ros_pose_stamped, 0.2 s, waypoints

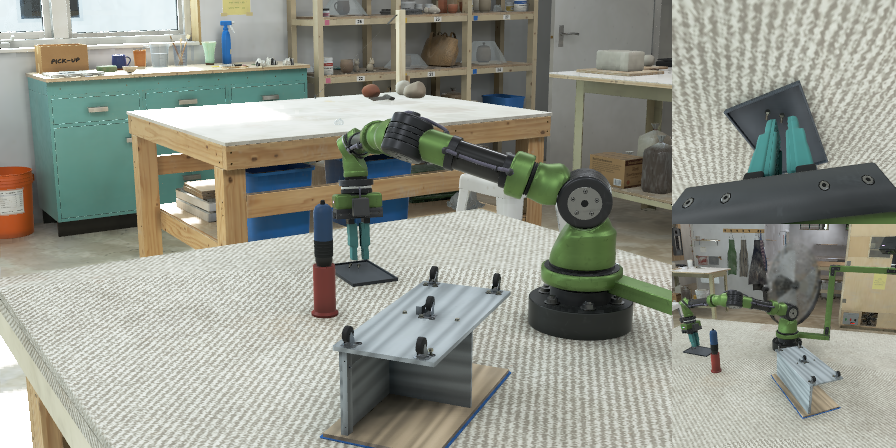R 147 -482 33, 6 17 -98, -95 32 0, 12. Camera 1087 1149 540, -46 -85 -23, -88 48 -2
pose: {position: {x: 0.1469, y: -0.4821, z: 0.0328}, orientation: {x: -0.582, y: 0.808, z: 0.051, w: 0.073}}
gripper: {position: 0.0121}

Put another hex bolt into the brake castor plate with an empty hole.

pose: {position: {x: 0.1480, y: -0.4809, z: 0.0288}, orientation: {x: -0.585, y: 0.806, z: 0.052, w: 0.073}}
gripper: {position: 0.0151}
